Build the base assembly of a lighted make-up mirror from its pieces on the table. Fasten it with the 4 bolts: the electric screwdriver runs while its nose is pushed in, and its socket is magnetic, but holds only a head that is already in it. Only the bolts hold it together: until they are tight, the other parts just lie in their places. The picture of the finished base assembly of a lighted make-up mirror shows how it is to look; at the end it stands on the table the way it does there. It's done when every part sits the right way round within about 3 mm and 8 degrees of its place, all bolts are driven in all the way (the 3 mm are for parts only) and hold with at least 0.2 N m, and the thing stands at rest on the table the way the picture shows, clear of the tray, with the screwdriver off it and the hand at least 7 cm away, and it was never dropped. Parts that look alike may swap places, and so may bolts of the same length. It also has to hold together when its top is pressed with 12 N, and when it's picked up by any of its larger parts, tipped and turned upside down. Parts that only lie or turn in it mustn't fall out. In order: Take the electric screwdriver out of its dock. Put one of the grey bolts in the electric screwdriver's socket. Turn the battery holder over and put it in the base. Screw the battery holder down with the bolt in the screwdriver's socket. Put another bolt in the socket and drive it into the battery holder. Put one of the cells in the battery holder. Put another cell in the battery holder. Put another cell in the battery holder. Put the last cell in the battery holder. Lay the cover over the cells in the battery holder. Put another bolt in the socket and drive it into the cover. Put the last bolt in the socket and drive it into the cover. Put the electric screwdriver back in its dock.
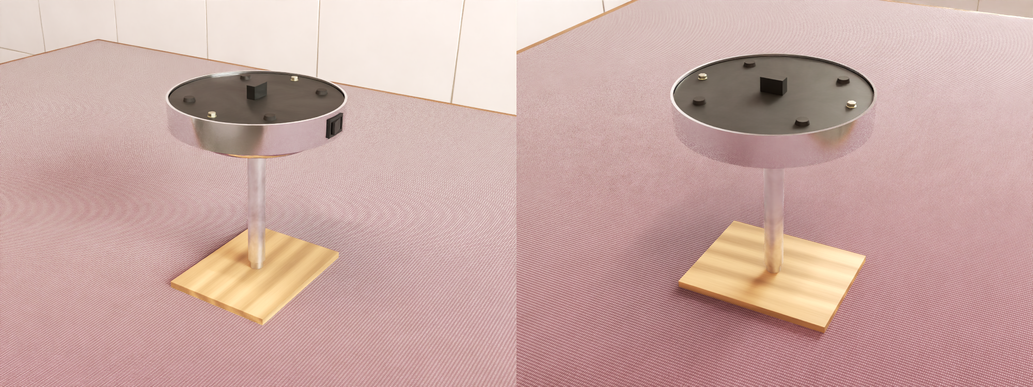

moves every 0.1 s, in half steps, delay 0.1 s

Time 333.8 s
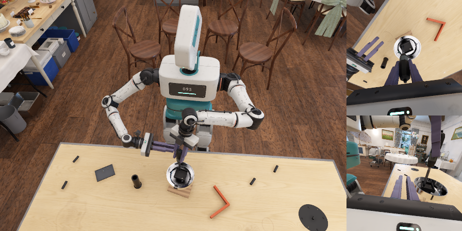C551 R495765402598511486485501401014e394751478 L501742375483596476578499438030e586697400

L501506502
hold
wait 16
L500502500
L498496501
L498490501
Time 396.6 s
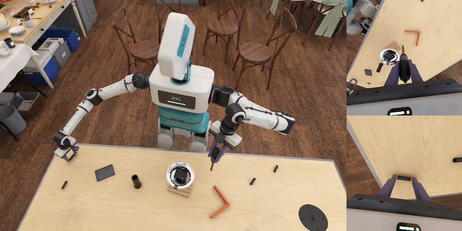C551 R324816419482598509455500411057e376733475 L541723365479596479569499428030e619699395

hold
R500500500500500500497
hold
R500500500500500500497
hold
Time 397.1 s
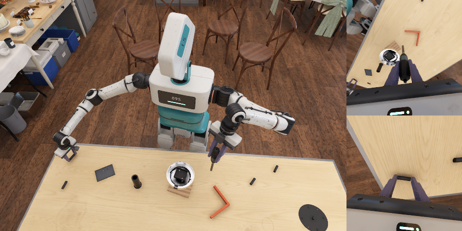C551 R324816419482598509455500411048e376733475 L541723365479596479569499428030e619699395

R500502500500500500497
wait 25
R500498500
R500486500
R498472501
R500470500
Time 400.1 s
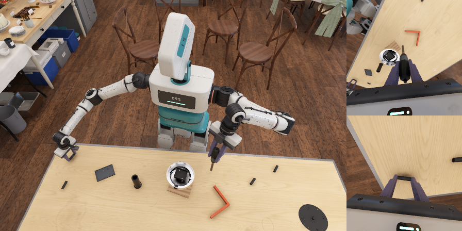C551 R324814419482598509455500411048e375733475 L541723365479596479569499428030e619699395

R501476497
R499486498
hold
hold
hold
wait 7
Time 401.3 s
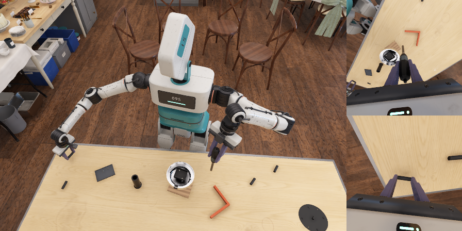C551 R324810418482598509455500411048e375731476 L541723365479596479569499428030e619699395

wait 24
R508498497500496500500
R527492490500486500500
R549484484499474498500
R572476476499460498500
R587470474501452497500
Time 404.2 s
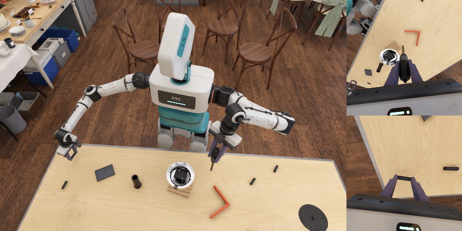C551 R332808416481598506468500405048e374730479 L541723365479596479569499428030e619699395

R594466472500450496500
R595466471501448494500
R597468475501448494500
R596468476501450494500e498486504
R596468476501450494500
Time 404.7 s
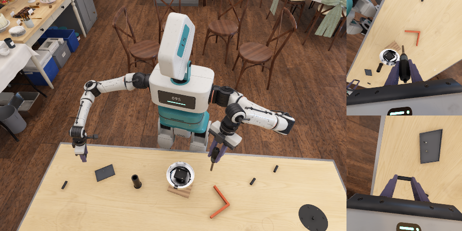C551 R358799408483599498516500401048e373726485 L541723365479596479569499428030e619699395

R596466476501448494500
R596468476501448494500
R597468475502448496500
R600468475502450496500
R601468473502450496500
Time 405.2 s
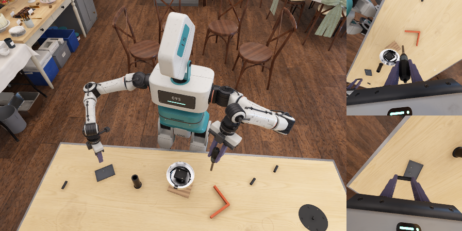C551 R385790402489599492561500421048e373726482 L541723365479596479569499428030e619699395

R598470472502448496500
R594470470503448498500e510512437
R594472470503450498500
R595472471505450497500
R599474474503450498500
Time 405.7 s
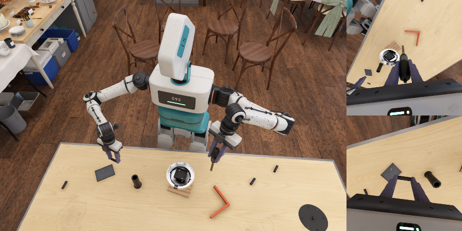C551 R412781394495599491591500459048e376730466 L541723365479596479569499428030e619700395

R600474475503448498500e530500423
R598472476503448498500e530480423
R597470478503450498500e532464423
R597470478504450500500e537458423
R598472476503450501500e544456423
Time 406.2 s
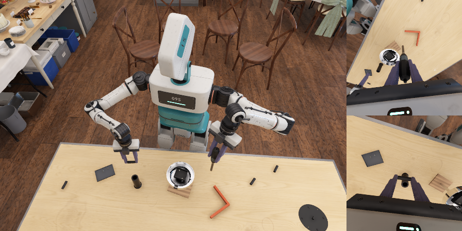C551 R439774388500600494600500507048e384727444 L541723365479596479569499428030e619700395

R598474476502450499500
R597478478502448499500e557464432
R597486478503448501500e563462435 Le501498502
R596490476503450501500
R597494478503450501500
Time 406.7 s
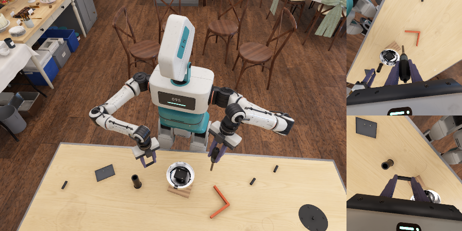C551 R465768382501600498585500553048e399716424 L541723365479596479569499428030e619700394

R597496478501448502500
R597492475501448502500
R595492474501452502500
R587498477500456500500
R570508480498464501500e567490482
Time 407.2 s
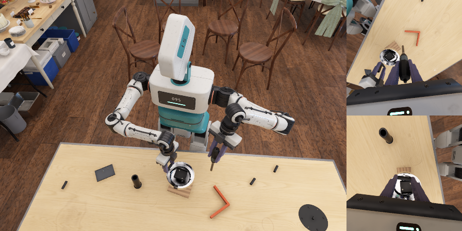C551 R491766375499600501551499586048e424713410 L541723365479596479569499428030e619700395

R545518486497476499500 Le502500499
R524528492499488498500
R507536496
R502528496
R500516500497500499500
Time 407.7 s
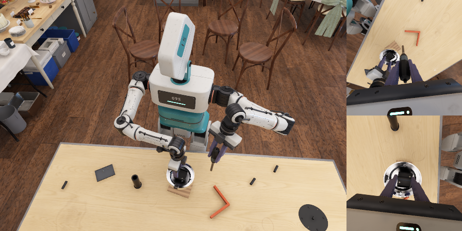C551 R500773372499600501536499593048e435715407 L541723365479596479569499428030e619700395

hold
R500500500500500500500
hold
hold
hold
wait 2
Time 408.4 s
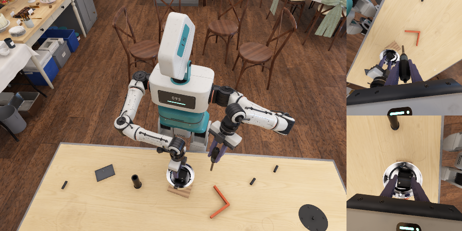C551 R500774372499600500536500593048e435716408 L541723365479596479569499428030e619700394

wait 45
R498500504
R495502508
R494502509
R496504505
R497504502
R498504501
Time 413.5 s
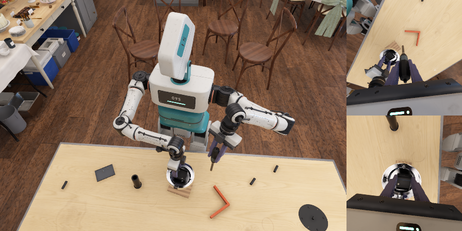C551 R499775374499600500536500593048e433716408 L541723365479596479569499428030e619700394

R498502501
hold
hold
hold
hold
R500500500
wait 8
R502502499
hold
R501502497
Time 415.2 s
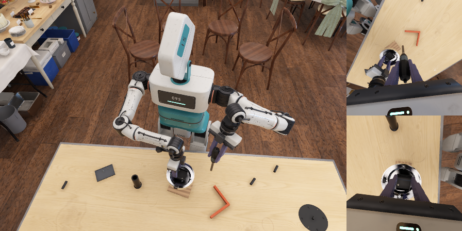C551 R499775374499600500536500593048e433717408 L541723365479596479569499428030e619700394

R499504498
R498506501
R498506501
R500506500
R500506500
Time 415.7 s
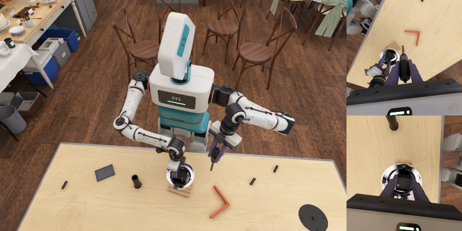C551 R499776374499600500536500593048e433718408 L541723365479596479569499428030e619700394

hold
hold
hold
hold
hold
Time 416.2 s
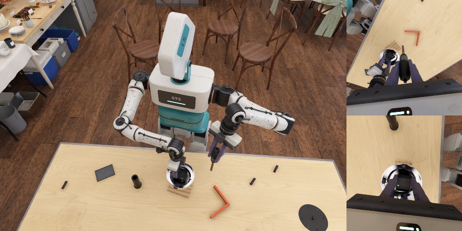C551 R499777374499600500536500593048e433718408 L541723365479596479569499428030e619700394

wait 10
R500500500500500500508
hold
hold
hold
hold
hold
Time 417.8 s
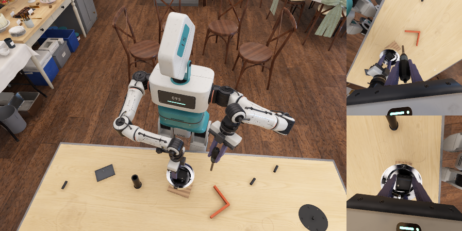C551 R499777374499600501536500593056e433718408 L541723365479596479569499428030e619700394

R500498500
R498486501
R498472504
R499462503
R501460502e503472498
R501468502 Le501500502
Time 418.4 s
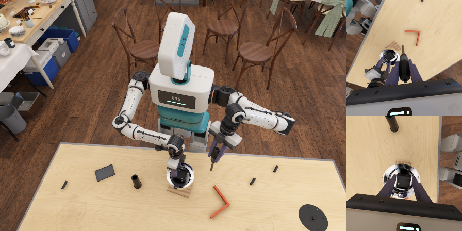C551 R498771374499600500536500593056e433715408 L541723365479596479569499428030e619700394

R500478500e503484498
R500488500 Le496504498
hold
hold
hold
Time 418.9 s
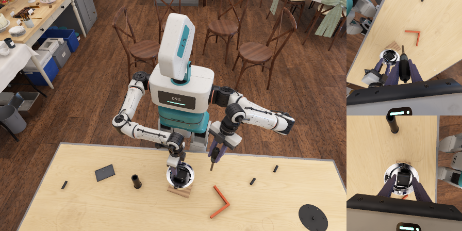C551 R498767374499600500536500593056e433713408 L541723365479595479569499428030e619700395

hold
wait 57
B499500503
R507500500500496500500 L508498502500498500500 B494500513
R523500500500492500500 L524498509500494500500 B486500529
R542498500500490500500 L544496517498490501500 B479499546
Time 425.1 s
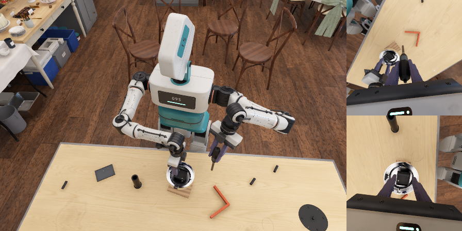C551 R501767374499600501534500594056e435712407 L543723366480596479570499429030e621700398

R552496503498488501500 L554496523498488501500 B474499558
R545498505498488501500e542488500 L546498521500488500500 B471498564
R530500503498492501500 L529498517500492500500e518504529 B470498564
R511502503 L512498511 B472498560
R496502500 L497500499 B477499551
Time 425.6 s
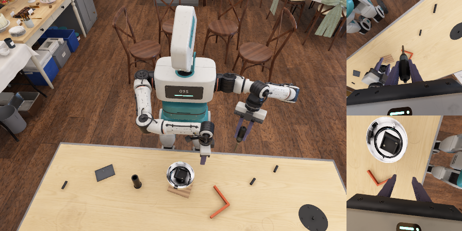C551 R536766391498600500503500600056e465711408 L579723396487595473589499454030e644701448

R481498493499504498500 L481496484502504499500 B484499537
R464500487502510499500e464498492 L467500473502510499500 B491500520
R454502484502512499500 L457500465502512499500 B498500508
R460502485500510500500 L462498469500510500500 B501500507
B501500516
